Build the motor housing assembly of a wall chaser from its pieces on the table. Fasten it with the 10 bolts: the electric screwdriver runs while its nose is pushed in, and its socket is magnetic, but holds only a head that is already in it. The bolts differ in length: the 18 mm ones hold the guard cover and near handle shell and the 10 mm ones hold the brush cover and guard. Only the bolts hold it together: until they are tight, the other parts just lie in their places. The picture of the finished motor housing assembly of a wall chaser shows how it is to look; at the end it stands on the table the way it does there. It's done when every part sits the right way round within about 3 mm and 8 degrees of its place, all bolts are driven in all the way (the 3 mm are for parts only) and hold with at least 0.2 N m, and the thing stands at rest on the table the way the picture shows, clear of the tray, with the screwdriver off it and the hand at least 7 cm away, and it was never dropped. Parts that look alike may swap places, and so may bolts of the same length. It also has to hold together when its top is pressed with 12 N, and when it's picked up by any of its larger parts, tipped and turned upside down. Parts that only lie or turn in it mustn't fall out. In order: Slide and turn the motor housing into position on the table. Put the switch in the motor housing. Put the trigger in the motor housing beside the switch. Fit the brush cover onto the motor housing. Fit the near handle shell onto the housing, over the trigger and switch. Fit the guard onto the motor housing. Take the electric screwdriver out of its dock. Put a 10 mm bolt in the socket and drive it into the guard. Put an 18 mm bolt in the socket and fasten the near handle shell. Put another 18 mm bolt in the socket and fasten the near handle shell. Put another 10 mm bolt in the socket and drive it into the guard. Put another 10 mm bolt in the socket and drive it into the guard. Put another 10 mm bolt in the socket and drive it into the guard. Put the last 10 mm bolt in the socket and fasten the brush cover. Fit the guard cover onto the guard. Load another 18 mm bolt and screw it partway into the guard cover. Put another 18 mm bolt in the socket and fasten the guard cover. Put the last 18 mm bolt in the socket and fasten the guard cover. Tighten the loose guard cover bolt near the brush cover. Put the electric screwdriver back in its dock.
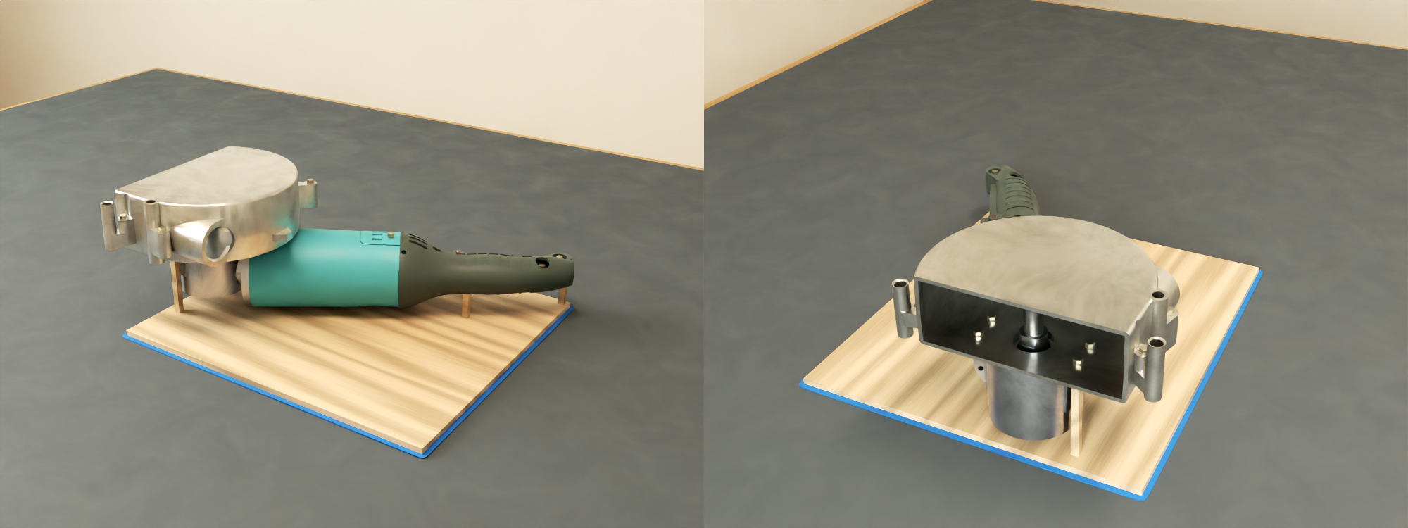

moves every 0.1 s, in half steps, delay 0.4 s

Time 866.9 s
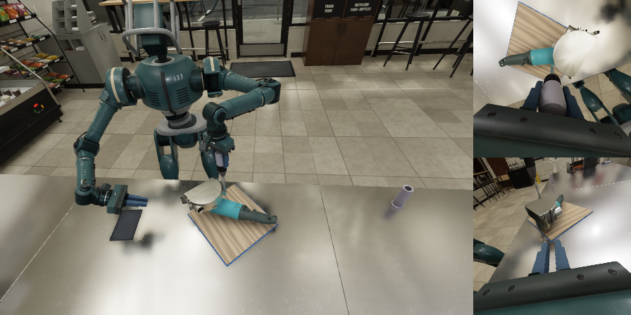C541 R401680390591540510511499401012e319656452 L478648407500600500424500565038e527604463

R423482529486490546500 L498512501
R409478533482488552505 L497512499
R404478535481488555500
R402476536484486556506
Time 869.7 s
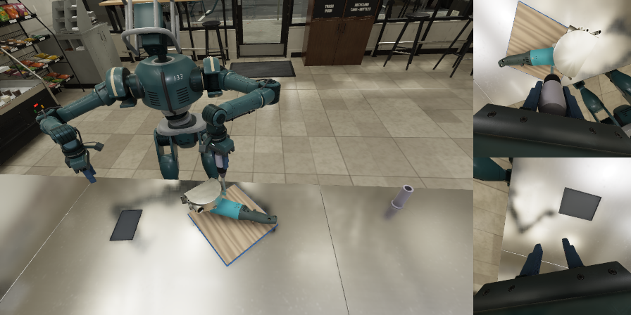C541 R344662410499600499546500411040e292624461 L478649407500600500424500565038e527604463

hold
L500510500
hold
L498510501
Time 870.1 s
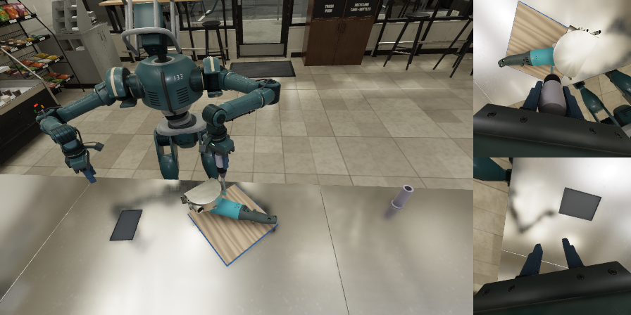C541 R344663410499600499546500411040e292624461 L478650407500600500424500565038e527604463

hold
hold
hold
hold
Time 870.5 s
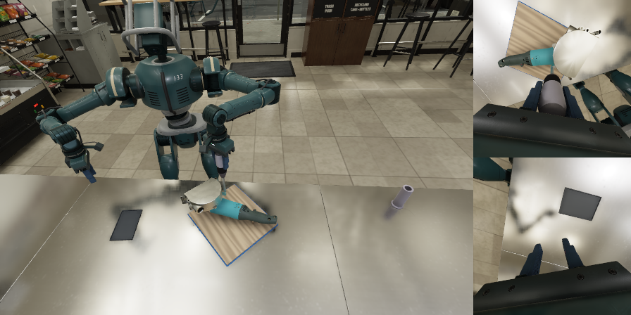C541 R344662410499600499546500411040e292624461 L478650407500600500424500565038e528604463

L498510501
hold
hold
hold
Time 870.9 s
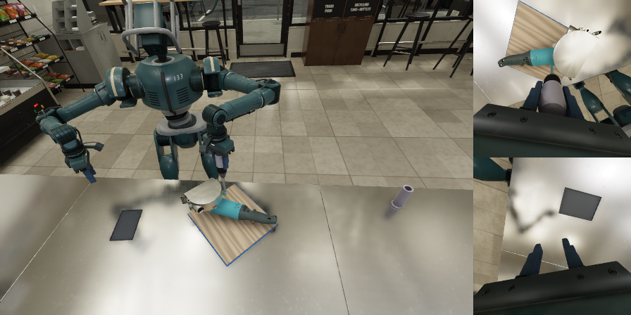C541 R344662410499600499546500411040e292624461 L478650407500600500424500564038e527604463

hold
hold
hold
hold
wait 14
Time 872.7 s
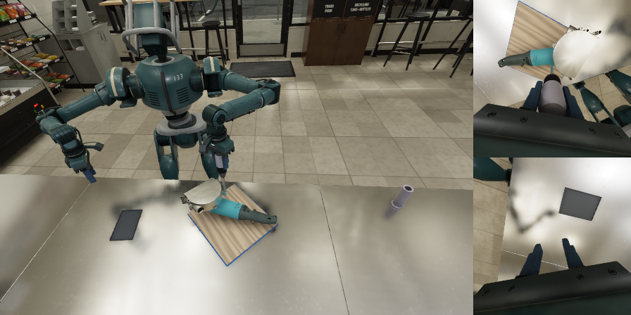C541 R344662410499600499546500411040e292624461 L478650407500600500424500565038e527604463

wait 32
L500506500
L500502500
L501490502
L502478504
L511464504
L520446506
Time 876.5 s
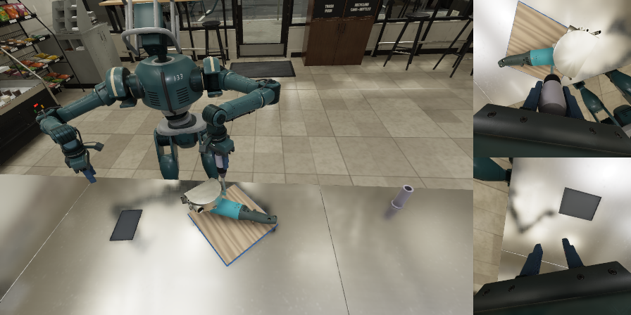C541 R344663410499600499546500411040e292624461 L478649407500600500424500565038e527604463

L541450508
R500502500 L562456511
L580466516
L591472520
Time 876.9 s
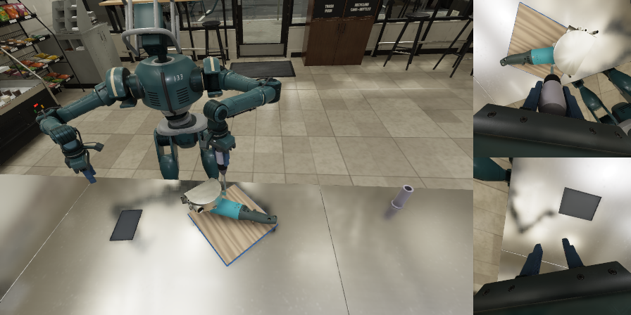C541 R344663409499600499545500411040e292624461 L479644408499600500424499565038e528603463

L598484521
L600490522
L600496522
L602498521
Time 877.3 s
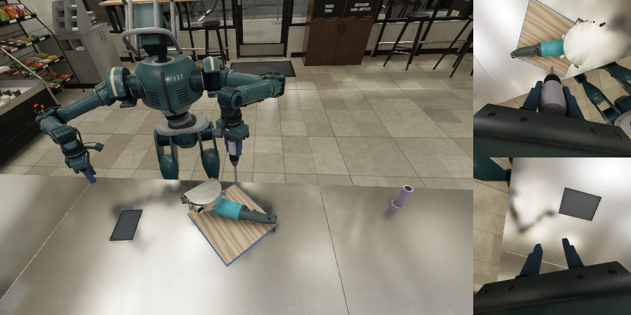C541 R344663409499600499546500411040e292624461 L493636410499600500424499565038e533600469

L603502523
L604502521
L602504521499500498500e517500541
Re500500500 L603504523
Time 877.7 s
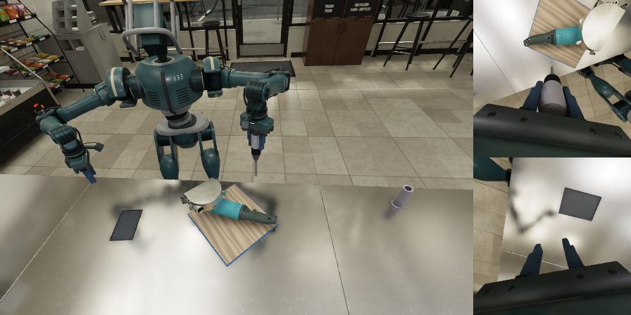C541 R344663409499600499546500411040e292624461 L514635415499600500424499565038e540601481

L599506523e511500533
L596508522
L582502515
L564502510
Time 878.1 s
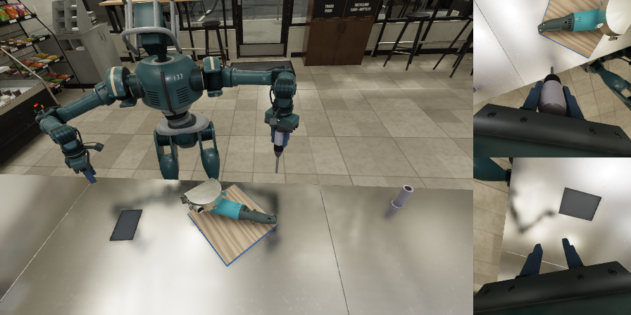C541 R344663409499600499546500411040e292623461 L536636420499600500424500565038e544602490

L544500504
L523500503
L510498502
hold
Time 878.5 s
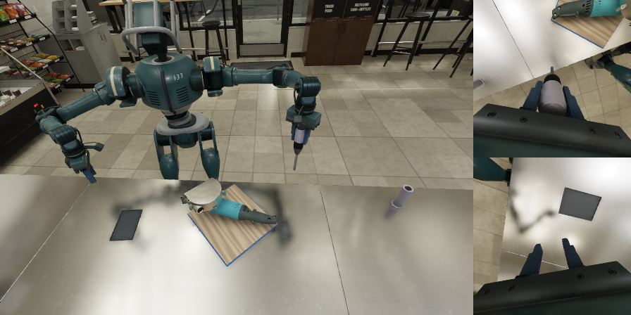C541 R344663409499600499546500411040e292623461 L555637424499600500424500565038e546603496

L500498500
hold
hold
hold
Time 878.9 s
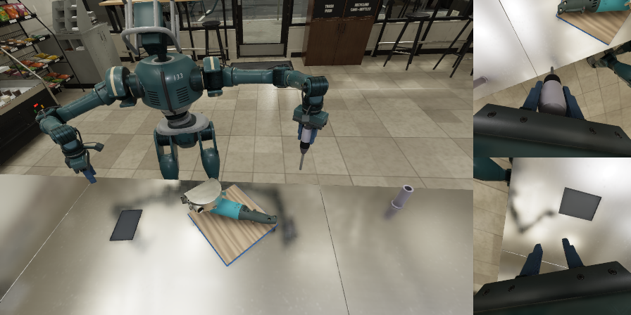C541 R344663409499600499546500411040e292623461 L560638424500600500424500565038e546603496

B500502500
B501505499
B502508498
B502512498
B502515498
B503519497
B504522496
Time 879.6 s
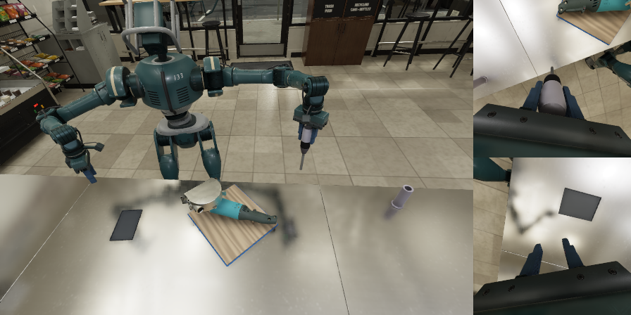C541 R345663409499600499545500411040e293623461 L560638424500600500424500565038e547603496

B504525496
B505527495
B505530495
B506532494
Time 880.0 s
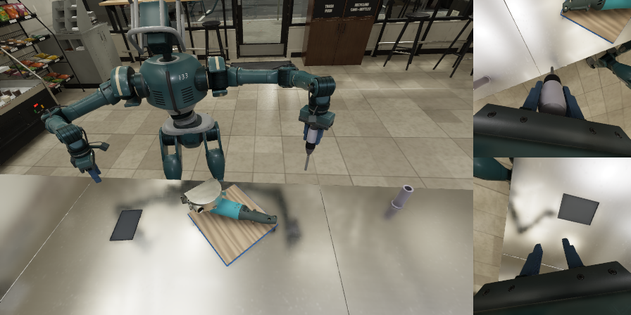C541 R350663410499600499545500411040e299623462 L566638423500600500424500565038e553603494

B506534494
B506536494
B506538494
B507539493
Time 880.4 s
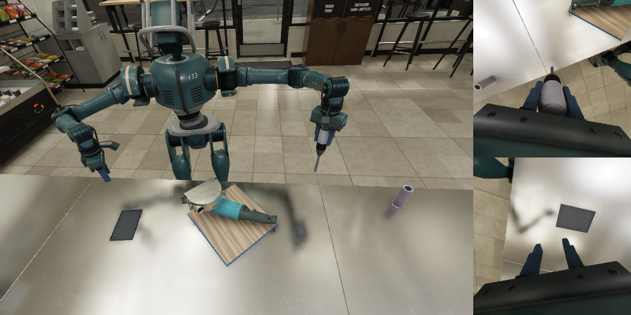C541 R361663410499600499544500410040e309623463 L576638421500600500425500567038e564603492

B507539493
B507539493
B507540493
B507540493
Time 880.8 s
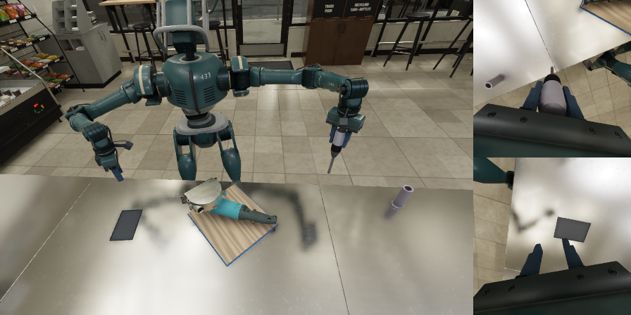C541 R374663411499600499542500409040e324623465 L590638417500600500427500568038e579603489

B507540493
B506539494
B506538494
B506536494
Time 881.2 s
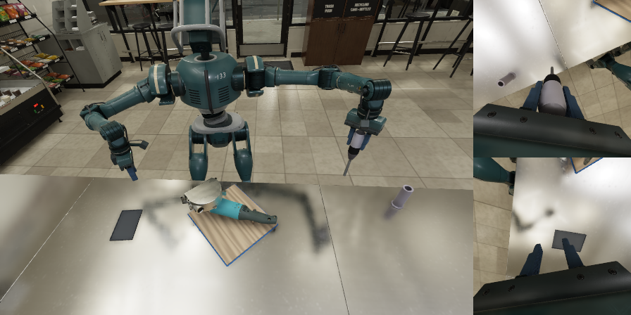C541 R389663411499600499540500408040e340623466 L605638413500600500428500569038e595603485

B506535494
B506533494
B506531494
B505528495
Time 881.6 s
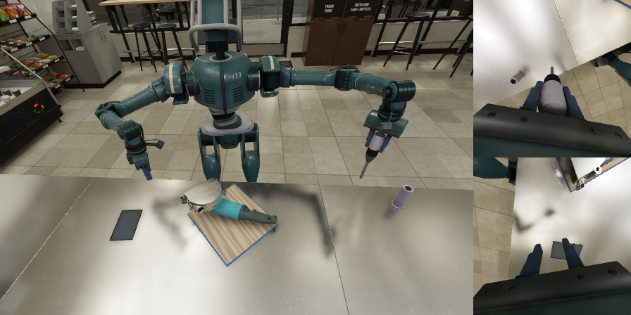C541 R403663411499600499538500408040e355623467 L619638409500600500429500571038e611603481

B504526496
B504523496
B503520497
B503516497
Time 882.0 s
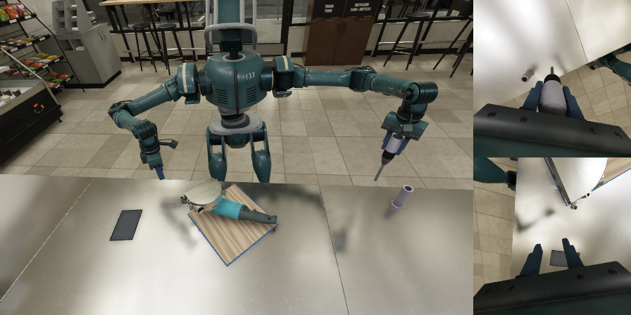C541 R416663410499600499537500407040e369623467 L632638404500600500431500572038e625603477

B502513498
B502510498
B501506499
hold
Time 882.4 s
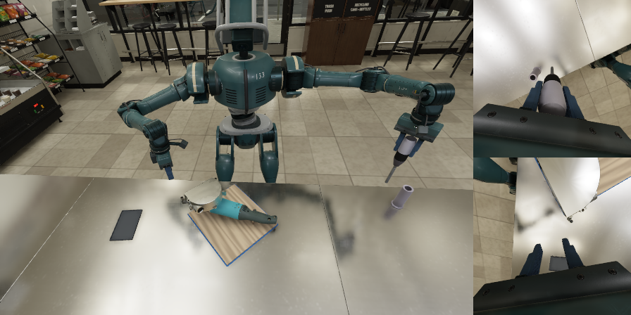C541 R425663410499600500536500407040e378623467 L641638402500600500431500573038e634603474

hold
hold
hold
hold
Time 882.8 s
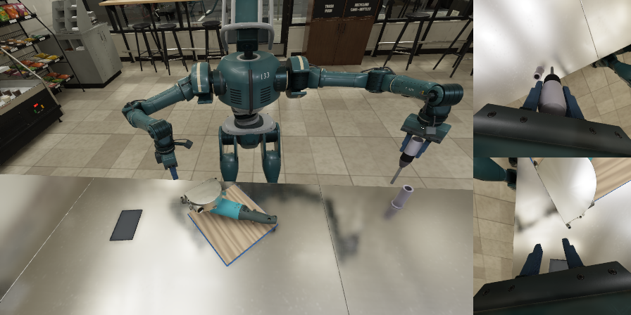C541 R429663410499600500535500406040e382623467 L644638400500600500432500573038e638603473

hold
hold
hold
hold
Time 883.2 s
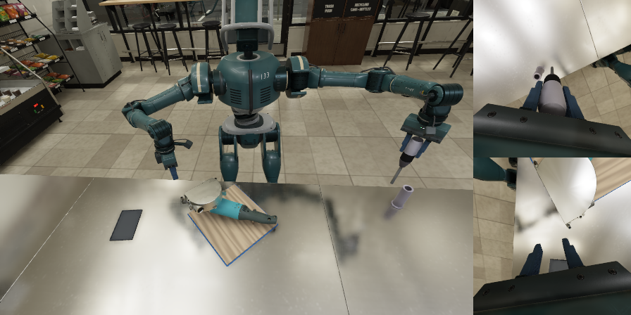C541 R428663410499600500535500406040e382623467 L644638400500600500432500573038e638603473

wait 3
L503496501
L509496500
L521496502
L541494503
L560494506
L572500504
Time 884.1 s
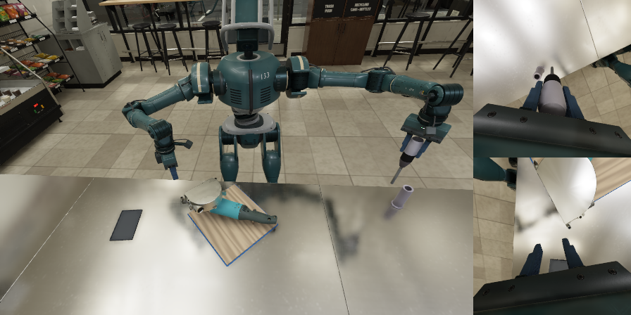C541 R429663410499600500535500406040e382623467 L644638400500600500432500573038e638603473

L572508504
L557520505
L539528504
L521530502
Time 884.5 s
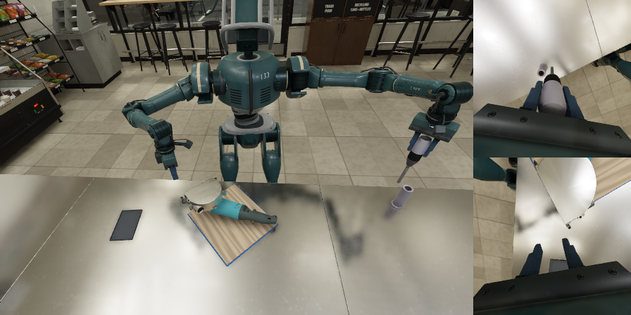C541 R429663410499600499535500406040e382623467 L652637401499600500432500573038e638602472

L506526499
L500518500
L500510500
hold
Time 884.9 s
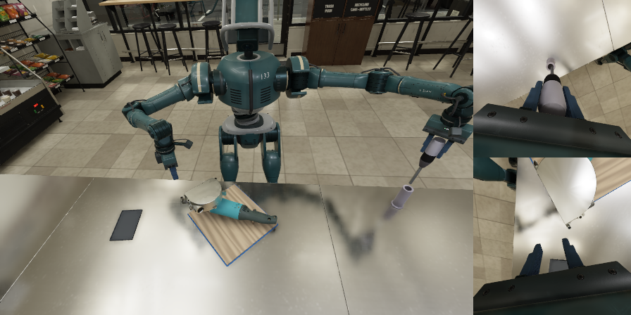C541 R429663410499600499535500406040e382623467 L665641402499600500432500573038e637603470

hold
hold
hold
hold
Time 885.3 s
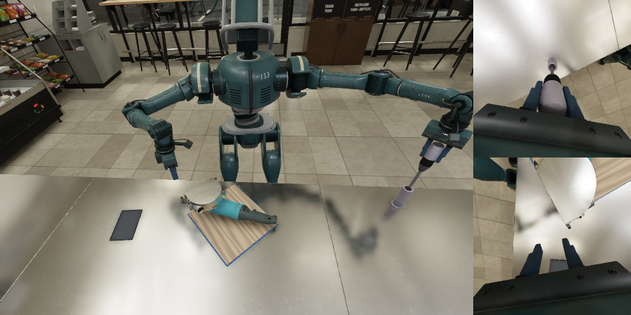C541 R429663410499600500535500406040e382623467 L666646402500600500432500573038e637604470

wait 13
L498498501
L498500501
L498504501
L498514501
L499524503
L501534502
L501544502
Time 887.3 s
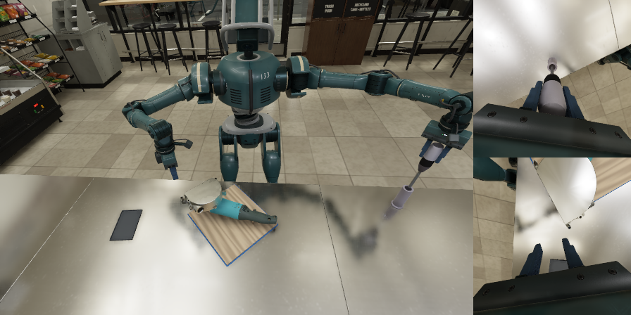C541 R429663410499600500535500406040e382623467 L666647402500600500432500573038e638605470

L498554501
L498560501
L498560501
L498556501
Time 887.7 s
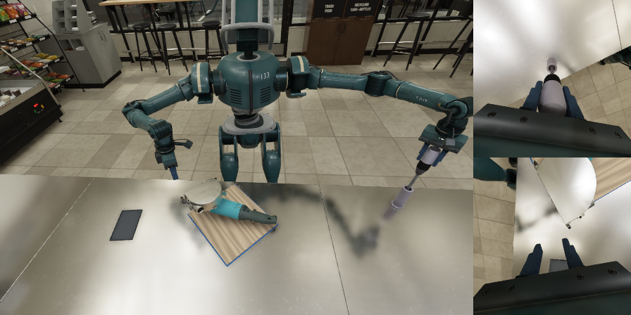C541 R429663410499600500535500406040e382623467 L666652402500600500432500573038e638606471

L498542501
L499528498
L499516498
L499508498
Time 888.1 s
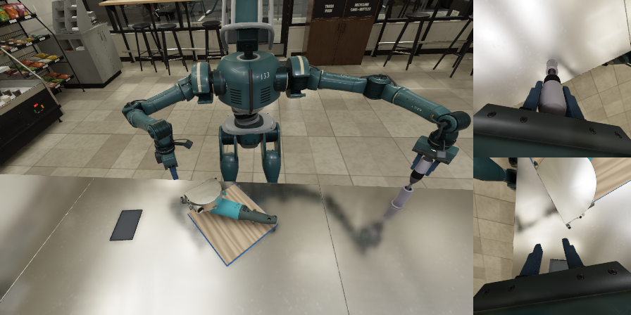C541 R429663410499600500535500406040e382623467 L666665402500600500432500573038e638610472

hold
L500498500
hold
hold
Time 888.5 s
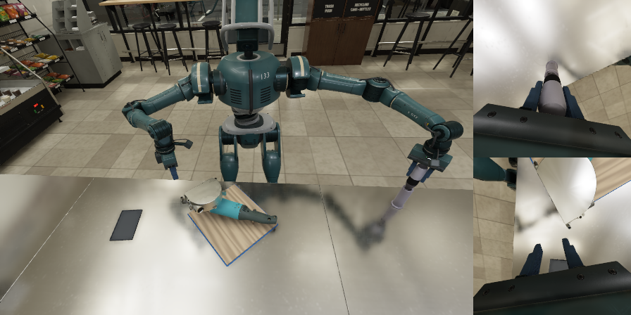C541 R429663410499600500535500406040e382623467 L665672402500600500432500573038e638612472

hold
L501498502
L501500502
L503502501
L502504499
L502506499
L500508500
L500506500
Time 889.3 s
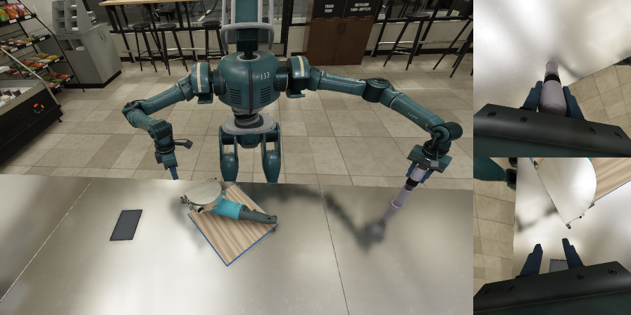C541 R429663410499600500535500406040e382623467 L666673402500600500432500573038e638613472

L500496500
hold
hold
hold
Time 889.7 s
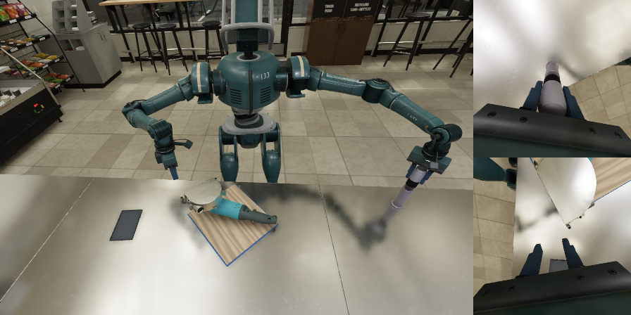C541 R428663410499600499535500406040e382623467 L666675402499600500432500573038e638613471

hold
hold
hold
L500500500500500500518
hold
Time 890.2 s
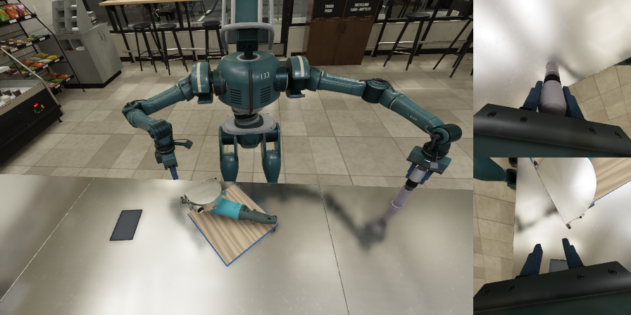C541 R429663410499600500535500406040e382623467 L666675402500600500432500573038e638613471

hold
hold
hold
hold
hold
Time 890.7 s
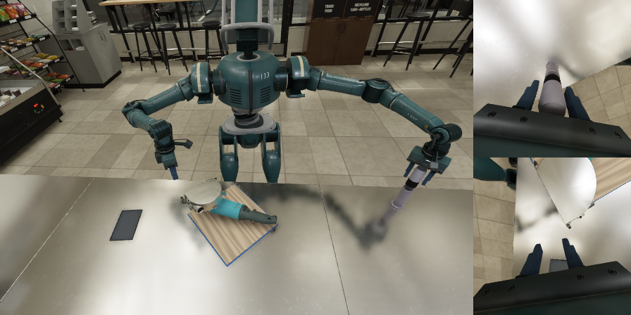C541 R428663410499600499535500406040e382623467 L666674402500600499432500573055e638613471

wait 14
L500498500
L501494502
L501486502
L500472500
L500454500
L500436500
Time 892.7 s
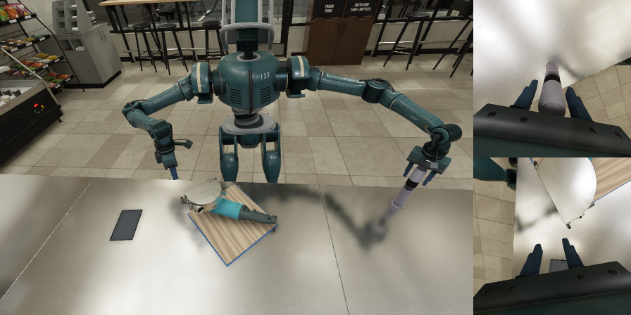C541 R428663410499600499535500406040e382623467 L666674402500600500432500573056e638613471

L502422499
L500420500
L498426501
L498444501
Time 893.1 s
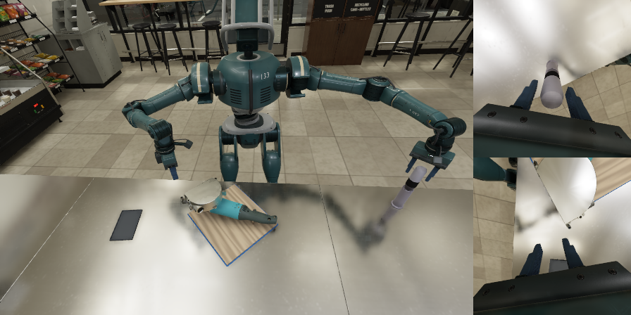C541 R428663410499600500535500406040e382623467 L666667402500600499432500573056e638611472

L498464501
L500484500
L500496500
hold
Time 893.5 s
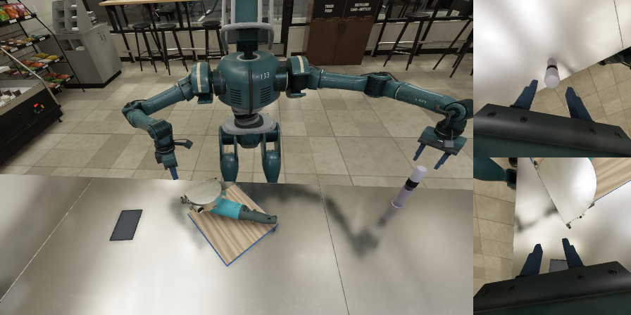C541 R428663410499600499535500406040e382623467 L666651402500600499432500573056e638607471

hold
hold
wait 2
R503498501
R509492500
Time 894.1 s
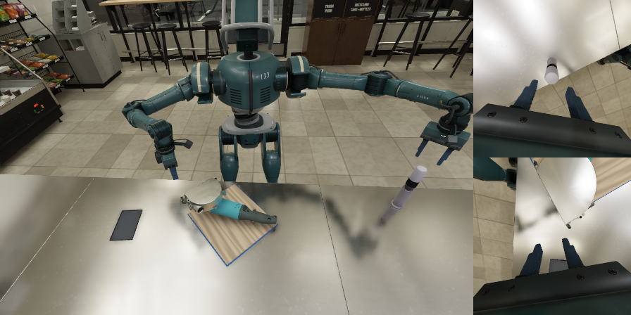C541 R428663410499600499535500406040e382623467 L666648402500600500432500573056e638606471

R517484499
R526476499
R533468500
R533464500e513488470
R529470500
R520478500e507482481
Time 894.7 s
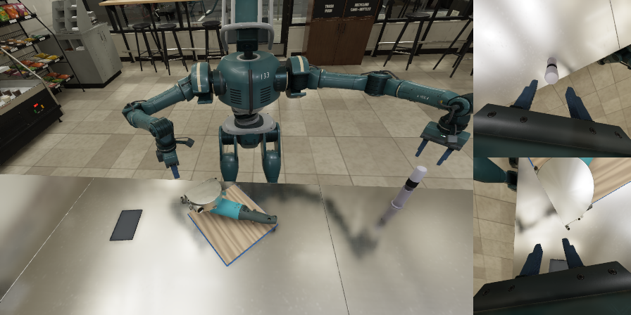C541 R431660410499600499535500406040e383623466 L666648402500600500432500573056e638606471

R513488500502500499500
hold
hold
hold
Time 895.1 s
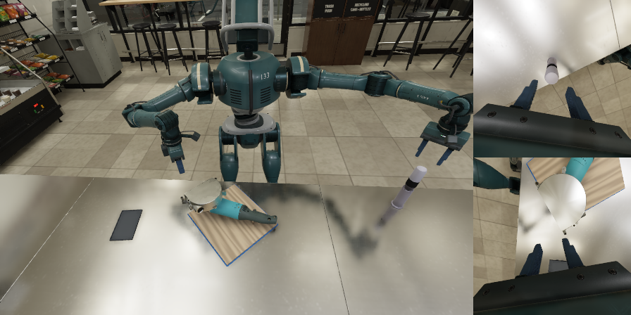C541 R437654410499600499535500406040e386622460 L666648402500600500432500573056e638606471

hold
hold
hold
hold
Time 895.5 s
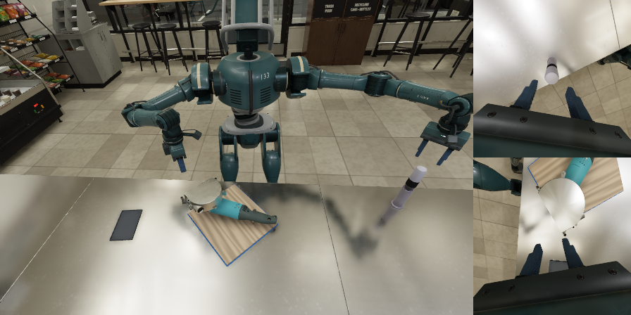C541 R438653410499600500535500406040e386621459 L666648402500600500432500573056e638606471

hold
hold
hold
hold
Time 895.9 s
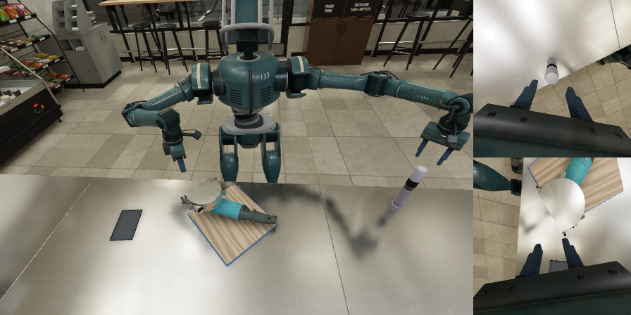C541 R438653410499600500535500406040e386621459 L666648402500600500432500573056e638606471

hold
hold
hold
hold
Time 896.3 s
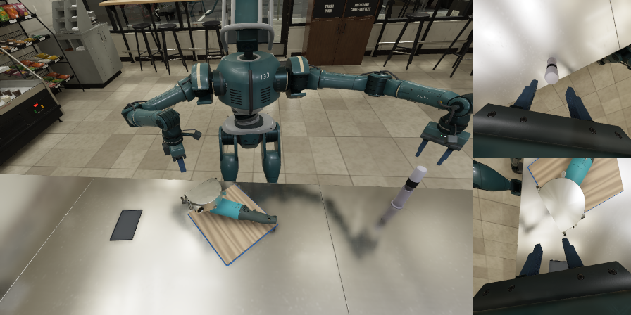C541 R438653410499600500535500406040e386621459 L666648402500600500432500573056e638606471

done
